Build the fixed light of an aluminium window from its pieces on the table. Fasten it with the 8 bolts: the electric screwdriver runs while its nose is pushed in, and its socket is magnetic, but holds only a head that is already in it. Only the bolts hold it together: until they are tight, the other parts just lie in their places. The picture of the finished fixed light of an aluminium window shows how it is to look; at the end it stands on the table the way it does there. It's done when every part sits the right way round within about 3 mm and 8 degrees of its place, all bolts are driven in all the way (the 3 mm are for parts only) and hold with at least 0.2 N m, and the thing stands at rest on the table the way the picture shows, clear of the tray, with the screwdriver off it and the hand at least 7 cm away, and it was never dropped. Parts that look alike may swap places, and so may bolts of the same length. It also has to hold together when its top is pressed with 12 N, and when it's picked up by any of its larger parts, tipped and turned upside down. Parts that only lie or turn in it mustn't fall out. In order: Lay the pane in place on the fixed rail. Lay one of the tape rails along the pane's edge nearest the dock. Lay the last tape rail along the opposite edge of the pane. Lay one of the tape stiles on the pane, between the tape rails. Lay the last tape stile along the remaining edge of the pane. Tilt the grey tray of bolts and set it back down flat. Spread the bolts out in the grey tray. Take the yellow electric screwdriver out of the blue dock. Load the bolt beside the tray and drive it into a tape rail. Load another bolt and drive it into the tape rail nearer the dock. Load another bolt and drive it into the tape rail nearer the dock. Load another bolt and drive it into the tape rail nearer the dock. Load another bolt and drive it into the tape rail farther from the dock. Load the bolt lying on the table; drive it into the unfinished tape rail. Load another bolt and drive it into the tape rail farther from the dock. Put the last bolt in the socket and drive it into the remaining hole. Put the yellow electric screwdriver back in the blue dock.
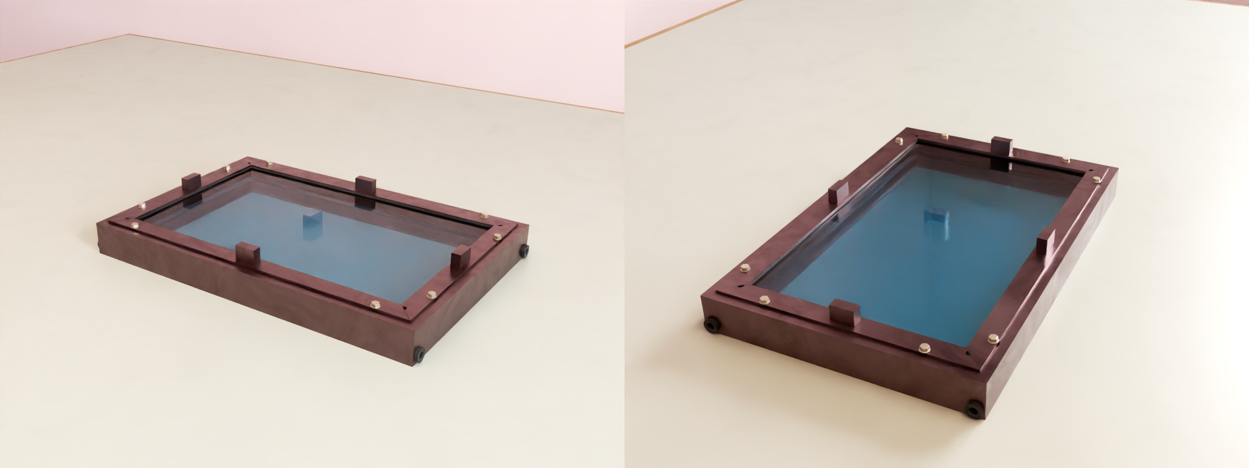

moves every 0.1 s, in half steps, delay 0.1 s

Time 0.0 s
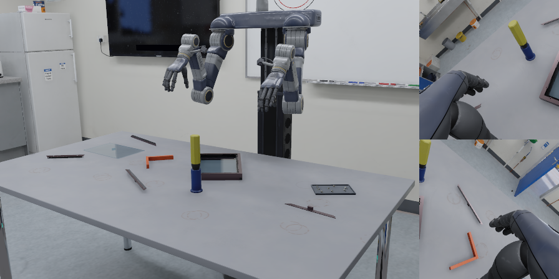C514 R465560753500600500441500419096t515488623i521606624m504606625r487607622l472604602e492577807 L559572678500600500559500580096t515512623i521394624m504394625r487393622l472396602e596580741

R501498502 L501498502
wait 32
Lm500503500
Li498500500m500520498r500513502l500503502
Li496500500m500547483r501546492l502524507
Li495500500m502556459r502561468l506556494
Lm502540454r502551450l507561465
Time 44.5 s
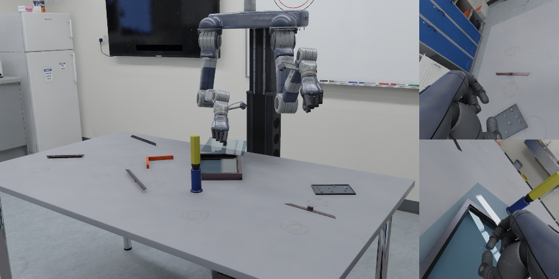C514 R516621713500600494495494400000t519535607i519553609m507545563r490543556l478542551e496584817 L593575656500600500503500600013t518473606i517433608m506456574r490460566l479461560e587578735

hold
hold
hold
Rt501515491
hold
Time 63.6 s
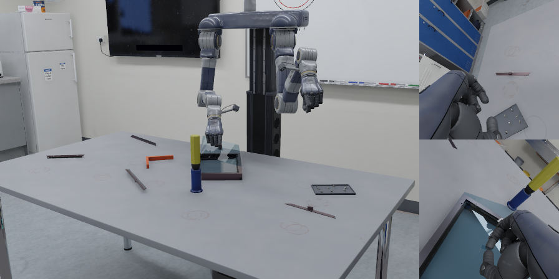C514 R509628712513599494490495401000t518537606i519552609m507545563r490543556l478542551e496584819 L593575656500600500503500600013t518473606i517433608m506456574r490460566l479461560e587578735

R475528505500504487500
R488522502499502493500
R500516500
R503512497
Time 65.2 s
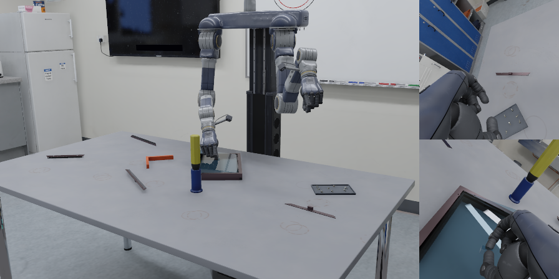C514 R507638711519597486488488401000t517537606i519552609m507545563r490543556l478542551e497585822 L593575656500600500503500600013t518473606i517433608m506456574r490460566l479461560e587578735

R501500504t502514491
R503498503499500498500
R505500503
R505500503499500496500
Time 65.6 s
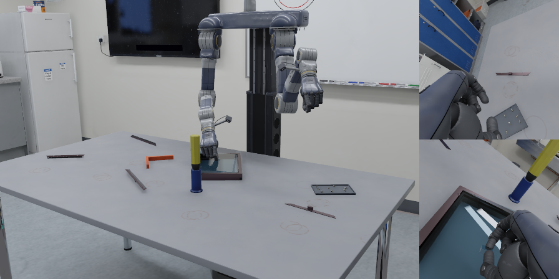C514 R507639711520597485488487402000t517537606i519552609m507545563r490543556l478542551e497585823 L593575656500600500503500600013t518473606i517433608m506456574r490460566l479461560e587578735

R505502503499500493500
R503508503500500487500
R501510502500500484500
R501508502498500486500
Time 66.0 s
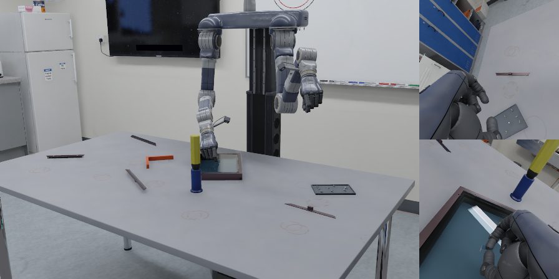C514 R507640711527595485487488402000t517537606i519552609m507545563r490543556l478542551e497585823 L593575656500600500503500600013t518473606i517433608m506456574r490460566l479461560e587578735

R500508503499500490500
R500510506501500492500
R499510508502500493500
hold
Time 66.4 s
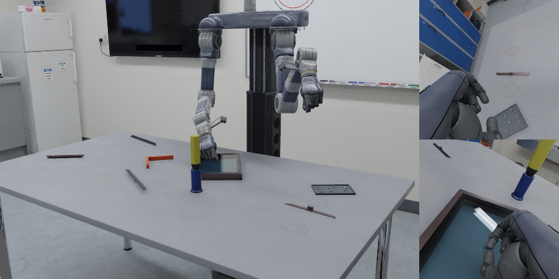C514 R508640711535592483486488402000t517537605i519552609m507545563r490543556l478542551e496585822 L593575656500600500503500600013t518473606i517433608m506456574r490460566l479461560e587578735

R499510511
hold
R499510508
R500508506t503514492
R498508504
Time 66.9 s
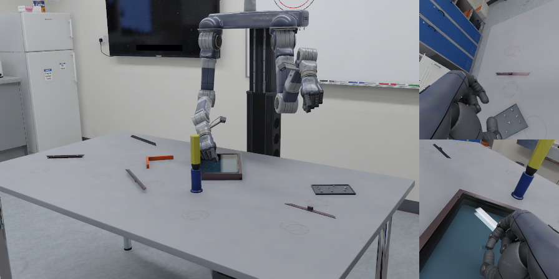C514 R507640711535592483486488402000t517537605i519552609m507545563r490543556l478542551e497585822 L593575656500600500503500600013t518473606i517433608m506456574r490460566l479461560e587578735

hold
hold
Ri503486489
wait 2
R498510504t502511495i503488492
Rt501504498i501495497
Rt500499500i500501500
Rt500498500i500502500
Rt500496501i500503500
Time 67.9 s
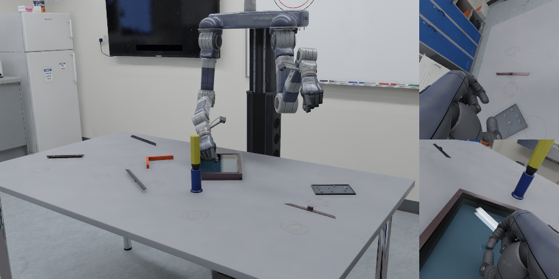C514 R507641711535592484486488402000t518536605i519553609m507545563r490543556l478542551e496585822 L593575656500600500503500600013t518473606i517433608m506456574r490460566l479461560e587578735

Rt499495501i499505501
Rt498488502i498516500m500499505r500498504l500498503
Rt498487503i498516499m500498507r500497506l500497505
Rt498486503m500498508r500497507l500498506
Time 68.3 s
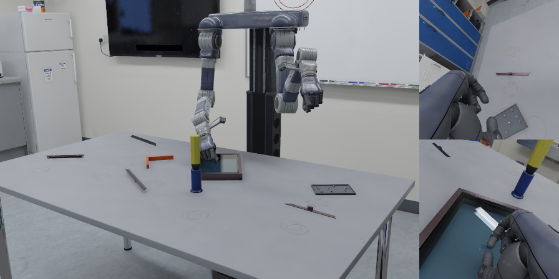C514 R507641711535592484486488402004t518533604i518559609m507544564r490543556l479542551e496585822 L593575656500600500503500600013t518473606i517433608m506456574r490460566l479461560e587578735

Rt498489502i500502499m500500506r500499506l500499505
R502510509500498500500t498490501i500497500m500501504r500500504l500500504
Rm500501503
Rt498494501r500500501
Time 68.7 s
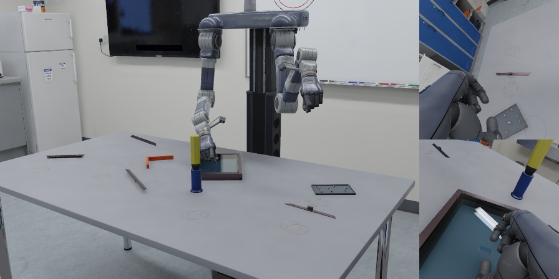C514 R507640711535592483486488402019t518522606i517569608m507543572r490540564l479539558e496584822 L593575656500600500503500600013t518473606i517433608m506456574r490460566l479461560e587578735

Rt498495500r500500501
Rt498496500
Rt498497500
hold
Rt498497500
Rt498498501
hold
Rt499498501
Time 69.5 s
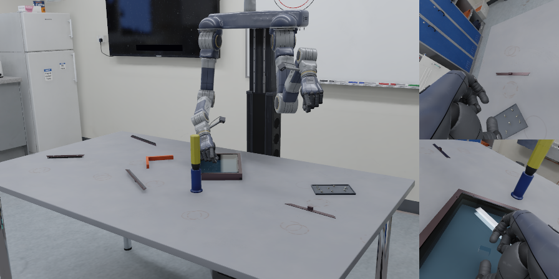C514 R507640711535592484486488402018t518522605i517567608m507544574r490540566l478539559e496585822 L593575656500600500503500600013t518473606i517433608m506456574r490460566l479461560e587578735

R504510507
Rt498499501
hold
hold
Rt497499501
hold
Rt497499501
hold
Rt497500501
Rt497500500
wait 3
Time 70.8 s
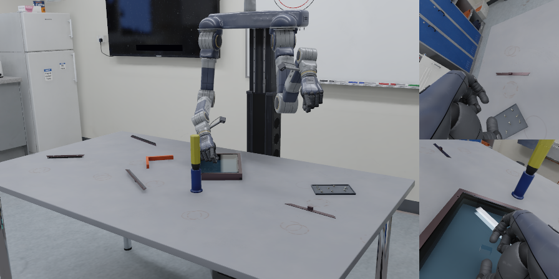C514 R507641711535592484486488402017t517523604i517567608m507544574r490540566l478539559e496585822 L593575656500600500503500600013t518473606i517433608m506456574r490460566l479461560e587578735

hold
hold
hold
hold
hold
Rt497499501
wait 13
Rt498499501
hold
hold
hold
hold
R501498504t498498501
R500484506
R495470507502498512500t499499502
R485462507506496526500t501504500
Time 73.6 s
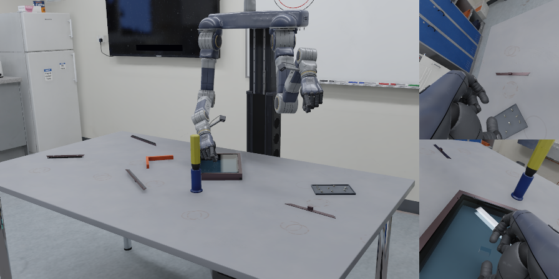C514 R507639712534593485487488402019t515521605i517567608m507544574r490540566l478539559e496585822 L593575656500600500503500600013t518473606i517433608m506456574r490460566l479461560e587578735

R481460505510494536500t502506501
R477462504511494541500t502505500
R480470504508496535500
R484480503506496526500
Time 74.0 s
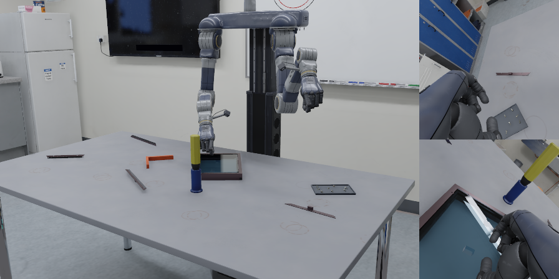C514 R502631713508599492493492401014t517527606i517567608m507544574r490540566l478539559e496584821 L593575656500600500503500600013t518473606i517433608m506456574r490460566l479461560e587578735

R491490502503498513500
R498494501501500504500
R500498503
hold
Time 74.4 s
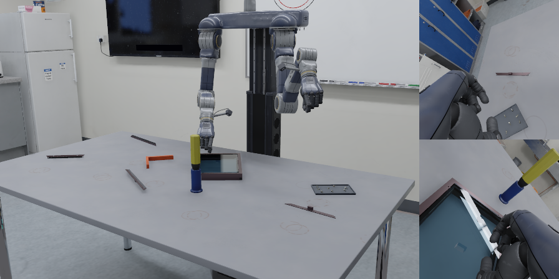C514 R500629713500600494495494400013t517527606i517567608m507544574r490540566l478539559e496584820 L593575656500600500503500600013t518473606i517433608m506456574r490460566l479461560e587578735

hold
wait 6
R504502502
R513510500
R524518498
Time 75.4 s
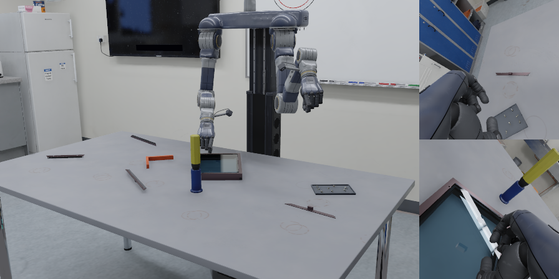C514 R500629713500600494495494400013t517527606i517567608m507544574r490540566l478539559e496584820 L593575656500600500503500600013t518473606i517433608m506456574r490460566l479461560e587578735

R531528497
R531534497
R520532499
R508524501
